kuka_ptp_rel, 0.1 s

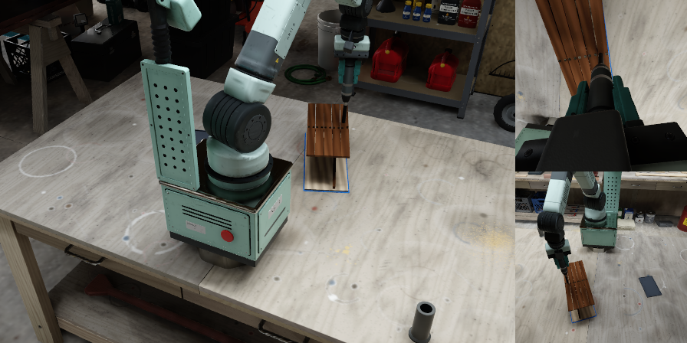R joints 18 31 9 96 -5 54 -30, 491 -129 292, 0 1 -100, 38 -92 -1, 31. Camera -928 -554 1003, 72 37 -58, 45 -89 -1

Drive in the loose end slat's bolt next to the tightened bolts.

PTP_REL {A1 -0.01, A2 0.46, A3 -0.03, A4 -0.55, A5 -0.05, A6 0.09, A7 -0.03}
GRIP(21.0)
